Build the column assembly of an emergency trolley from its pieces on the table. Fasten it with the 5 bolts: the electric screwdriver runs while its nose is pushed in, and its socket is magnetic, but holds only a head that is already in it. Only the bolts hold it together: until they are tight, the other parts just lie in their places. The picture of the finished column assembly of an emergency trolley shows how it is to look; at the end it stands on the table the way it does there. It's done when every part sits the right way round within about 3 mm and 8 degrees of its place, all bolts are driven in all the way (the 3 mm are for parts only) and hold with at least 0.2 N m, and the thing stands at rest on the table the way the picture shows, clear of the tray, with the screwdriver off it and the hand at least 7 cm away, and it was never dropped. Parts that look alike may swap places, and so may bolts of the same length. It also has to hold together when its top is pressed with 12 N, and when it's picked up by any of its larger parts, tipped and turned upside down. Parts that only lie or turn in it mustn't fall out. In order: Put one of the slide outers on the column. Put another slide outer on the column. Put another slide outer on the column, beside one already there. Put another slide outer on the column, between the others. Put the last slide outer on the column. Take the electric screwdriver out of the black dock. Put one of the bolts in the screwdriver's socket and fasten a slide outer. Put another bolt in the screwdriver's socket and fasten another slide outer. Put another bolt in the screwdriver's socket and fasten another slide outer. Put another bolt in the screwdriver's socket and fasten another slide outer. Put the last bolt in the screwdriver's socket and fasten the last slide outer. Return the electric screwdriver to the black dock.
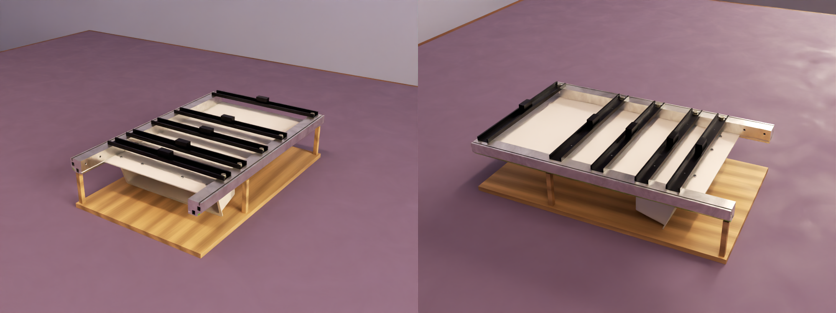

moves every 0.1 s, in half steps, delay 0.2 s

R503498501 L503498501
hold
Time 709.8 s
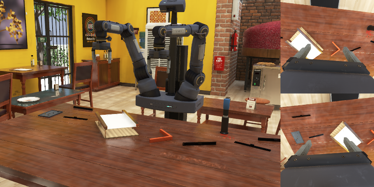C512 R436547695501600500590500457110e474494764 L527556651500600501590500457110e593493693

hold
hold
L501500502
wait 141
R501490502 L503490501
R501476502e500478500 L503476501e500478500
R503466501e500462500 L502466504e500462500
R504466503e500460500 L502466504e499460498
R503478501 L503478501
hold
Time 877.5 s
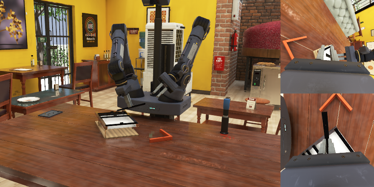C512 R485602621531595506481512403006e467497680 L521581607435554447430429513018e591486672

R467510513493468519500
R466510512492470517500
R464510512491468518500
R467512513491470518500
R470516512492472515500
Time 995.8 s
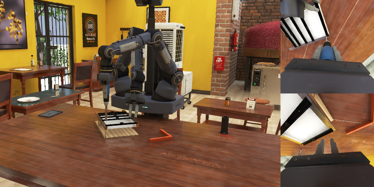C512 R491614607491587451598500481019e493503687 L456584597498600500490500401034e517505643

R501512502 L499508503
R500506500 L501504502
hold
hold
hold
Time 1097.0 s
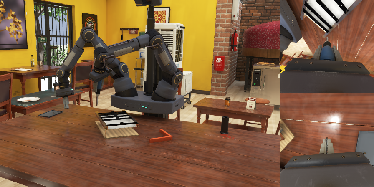C512 R381623684516594469405523521001e414502706 L438581639484589543442527423034e519507640

R558490477481468498500 L490500520513476500500
R556490478482468500500 L491502519511480499500
R558492477484468499500 L496504515509486500500
R559492479484468499500 L499504512504492500500
R560490481484466499500 L499504507
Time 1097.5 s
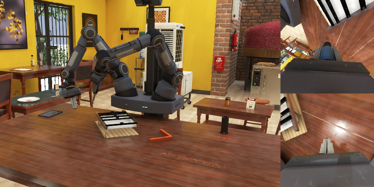C512 R396621677527588460404524487001e415500712 L434582645473583549463539415034e520507640

R558490482483466497500
R554492479483468497500 L501500502
R552492478484468499500
R551490481484470499500
R548488480486474498500
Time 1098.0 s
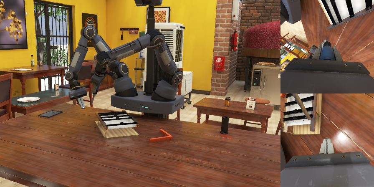C512 R411619671542581458413522455001e414500713 L433583646471582550466540415034e520507640

R540482481488480499500
R530480484494486501500
R523482487496492500500
R514486491
R506490495
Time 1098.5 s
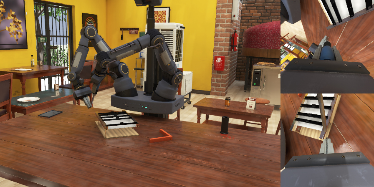C512 R422615666552576460426516435001e415499712 L433583646471582550466540415034e520507640

R504492498
hold
hold
hold
hold
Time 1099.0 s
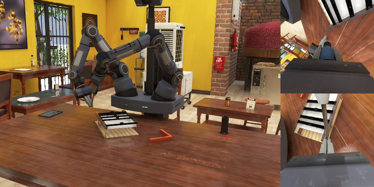C512 R424613665552575460427516434001e416498713 L433583646471582550466540415034e520507640

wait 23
R502498499
R502496499
R503494496
R503492496501498502500
R503492496
R504494498
R504496498
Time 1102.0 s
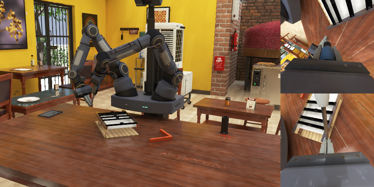C512 R424612664552575460427515433001e417498713 L433583646471582550466540415034e520507640

hold
R504498500
R504498503
R504496505
R502496504 L503496501501498502500
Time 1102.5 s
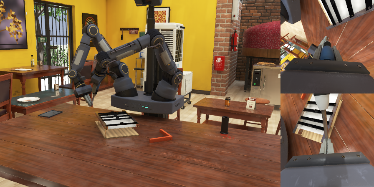C512 R424611663552575460427515433001e417497713 L433583646471582550466540415034e520507640

R499496503
R498496501
R499498498
R501500497
R505500497 L504498500498504501500
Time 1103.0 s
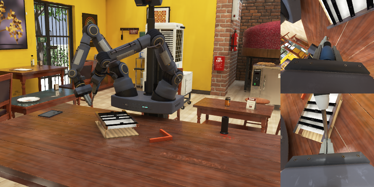C512 R424611664552575460427515433001e418497714 L433583646470581550467541415034e520507640

R506500499 L505496502494516507500
R507500501 L504496503492528515500
R506498504 L503498501491532519500
R504498505 L503498501492532521500
R502496504 L503496501490532522500
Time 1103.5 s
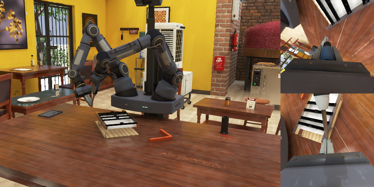C512 R424611663552576460427515433001e418497713 L434583646472582550449532420034e521508638

R499496503 L501496502488532521500
L501496502488530521500
R499498498 L502498499490530520500
L504498498490532520500
R502500499 L504498500489530518500
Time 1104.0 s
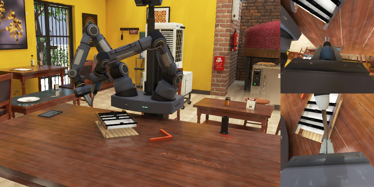C512 R424611664552575460427515433001e418497714 L433583646471581551423512438034e522510635

L505498502489530518500
R504498503 L503496501491532518500
L503496501491534518500
R503498501 L504498500489532518500
L505498502490532520500
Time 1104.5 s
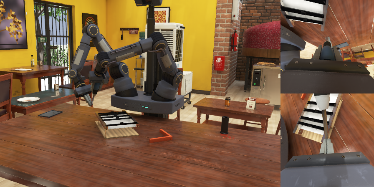C512 R424611663552575460427515433001e418497713 L434583646472581551408493460034e523512633

R504496498 L504498500490532520500
L503498501489532518500
L504498503489532518500
L504498503491532518500
L504498503492526515500
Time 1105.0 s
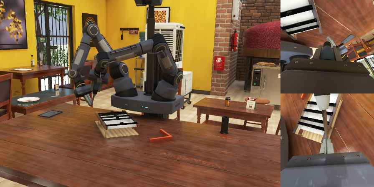C512 R424611663552576461427516433001e418497713 L434583646472581551404473491034e524514630

L504500503498508505500
L504498503505492496500
L504498503504492494500
hold
hold
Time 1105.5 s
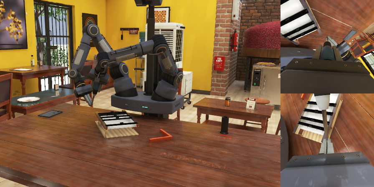C512 R424611663552576461427516433001e418497713 L434583646472581551406466501034e525515629

L504500503502500499500
hold
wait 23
R503498501498502501515
R503498501498502501509
hold
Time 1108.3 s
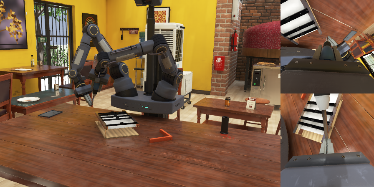C512 R424611663552576461427515433001e418497714 L434583646472581551406467501034e525515629

hold
L502496499
hold
L502494499
L502492499498500501500
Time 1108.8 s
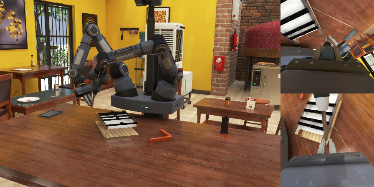C512 R424611663552576460427515434010e418497714 L434584646473581552405467501034e525515629

L505492496497500499500
L509490491494500496500
L514490487489500494500
R499496503 L519490484481500491500
R497494504 L521490479476500487500
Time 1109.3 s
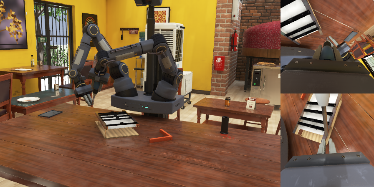C512 R424611663552576460427515434010e418497714 L435582645474584548405469502034e525514630

R500490504 L520492477473500484500
R507488506501498502500 L521494475470498483500
R522486501500496504500 L521494475468500484500
R539488493500496504509 L522494476467500482500
R562494482501496506500 L520496477471500485500
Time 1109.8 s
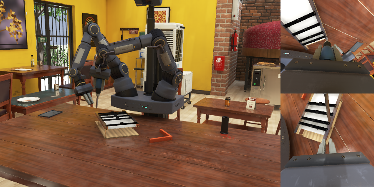C512 R425609664551576460427514433010e419496715 L440581638487596526402484508034e523507638

R582500473501496511500 L518502481477500489500
R596502464501496511500 L516512486482500491500
R596500464501494511500 L512518492488500493500
R598502465501494511500 L505522497494500496500
R599504467501494511500 L504522498497500499500
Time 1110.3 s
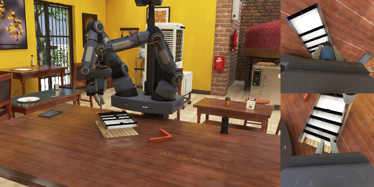C512 R444609657547580463429509430019e425492715 L444583633499600503400499510034e520503644

R599504467501494511500 L504516500
R598506470500494509500 L503510501
R587506475500496509500
R569508477500496509500
R553514482
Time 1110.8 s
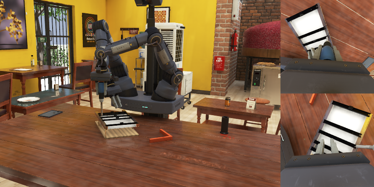C512 R473611647540585467433502426019e437492702 L445588633500600501400500510034e518504644

R540522486499498503500
R520524491
R506522495
R500518500500500500500
R498510501
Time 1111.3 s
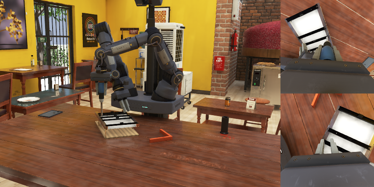C512 R482617644538587467434500425019e437497692 L445588633500600501400500510034e518504644

R501504502
hold
hold
hold
hold
hold
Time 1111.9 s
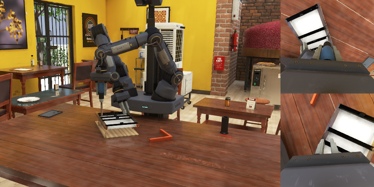C512 R481618644538587467434500425019e435498691 L445588633500600501400500510034e518504644

hold
hold
hold
hold
hold
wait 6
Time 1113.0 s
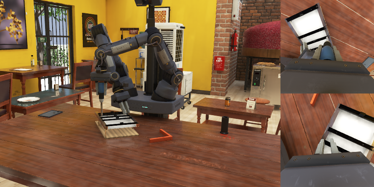C512 R481618644538587467434500425019e435498691 L445588633500600501400500510034e518504644

hold
hold
hold
hold
hold
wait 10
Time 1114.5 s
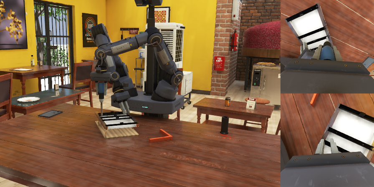C512 R481618644538587467434500425019e435498691 L445588633500600501400500510034e518504644

hold
hold
hold
hold
hold
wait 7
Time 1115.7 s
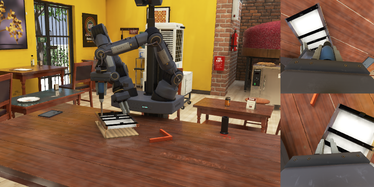C512 R481618644538587467434500425019e435498691 L445588633500600501400500510034e518504644

hold
hold
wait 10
L501498502
R500500500 L501500502
R500502500 L499504503
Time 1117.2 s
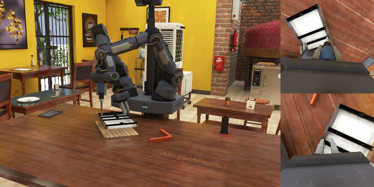C512 R481618644538587467434500425019e435498691 L445588633500600501400500510034e518504644

R500504500 L499506503
R501504502498500501500 L499506503
R501504502 L501504502
L501502502
L503502501
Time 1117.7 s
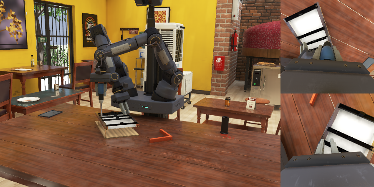C512 R481619643538587467434500425019e433500690 L444589633500600501400500510034e517505644

L503502501
L503502501
hold
L502500499
hold
L503498501
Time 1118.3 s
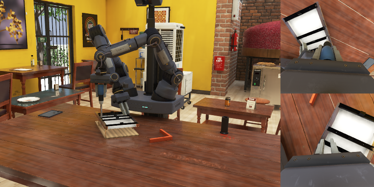C512 R481619643538587467434500425019e432500690 L444591633500600501400500510034e517505644

L503496505
L503498505
hold
L500498504
hold
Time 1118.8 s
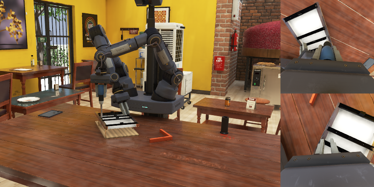C512 R481619643538587467434500425019e432500690 L444591633500600501400500510034e517505644

L498500501500500500500
hold
L499500498
L501500497
L504500498
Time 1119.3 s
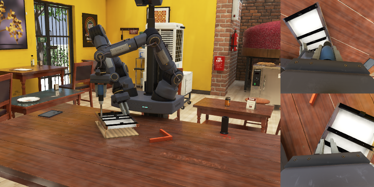C512 R481619643538587467434500425019e432500690 L444591633501600500400501510034e516505644

L504500500
hold
hold
hold
hold
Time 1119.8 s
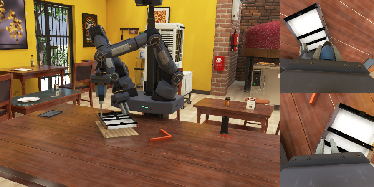C512 R481619643538587467434500425019e432500690 L444591633500600501400500510034e517505644

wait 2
R503500501
R503502501 L501500502
R502504499
R500506500 L499502503
R501504502 L499504503
L501506502
L501506502
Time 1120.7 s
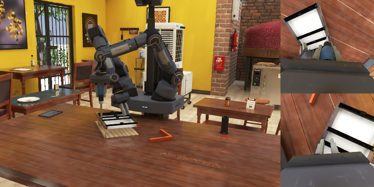C512 R481620643538586467434500425019e430502689 L444591633501600501400501510034e517505644

L501506502
hold
L501506502
hold
hold
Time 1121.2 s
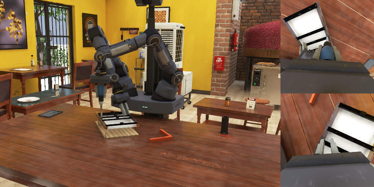C512 R481620643538586467434500425019e430502689 L444592633501600501400501510034e516506644

hold
hold
L500506500
hold
L502506499
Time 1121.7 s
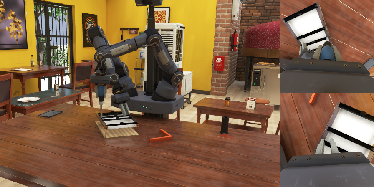C512 R481620643538586467434500425019e430502689 L444592633501600501400501510034e516506644

L503506501
hold
L501506502
hold
L501508502e494500505
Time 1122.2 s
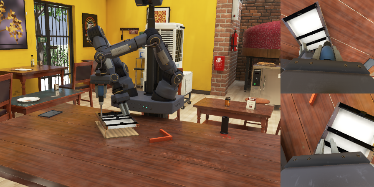C512 R481620643538586467434500425019e430502689 L444592633500600501400500510034e516506644

hold
hold
L501508502
hold
L500508500
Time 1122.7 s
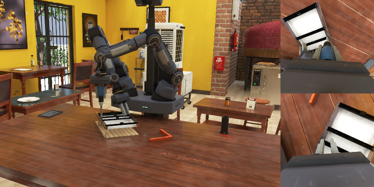C512 R481620643538586467434500425019e430502689 L444592633500600501400500510034e516505644

L501510502
hold
hold
hold
hold
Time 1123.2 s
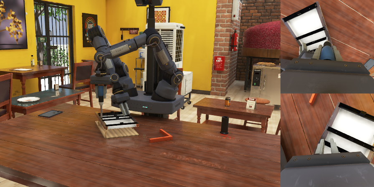C512 R481620643538586467434500425019e430502689 L444593633501600501400500510034e516505644

hold
hold
hold
hold
hold
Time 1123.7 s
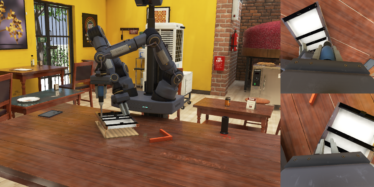C512 R481620643538586467434500425019e430502689 L444593633501600501400500510034e516506644

hold
hold
hold
hold
hold
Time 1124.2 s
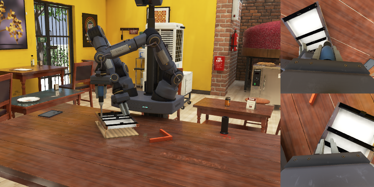C512 R481620643538586467434500425019e430502689 L444593633500600501400500510034e516506644

hold
hold
hold
hold
hold
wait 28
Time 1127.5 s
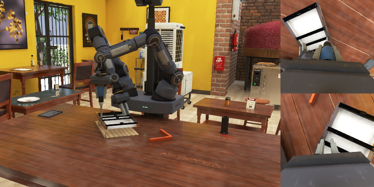C512 R481620643538586467434500425019e430502689 L444593633500600501400500510034e516506644

hold
hold
hold
hold
hold
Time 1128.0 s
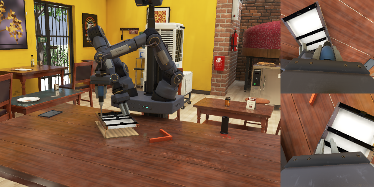C512 R481620643538586467434500425019e430502689 L444593633500600501400500510034e516506644

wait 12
R501500502
R499496503 L499504503
R501488502 L499502503
R501476502 L499498503
R495468504502504499500e564458528 L501490502
R485466511504508498500 L500484500
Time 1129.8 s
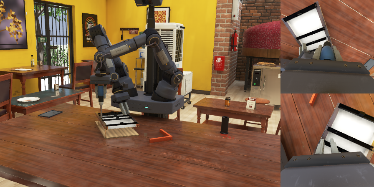C512 R481618643538586467434500425019e432500690 L444592633501600501400501510034e516506645

R472470520508512498500 L501474502
R455476527513518499491 L501462502
R445490532514524498500 L500462504
R435506537516528497500 L500468504
R426510539516532497500 L501476502
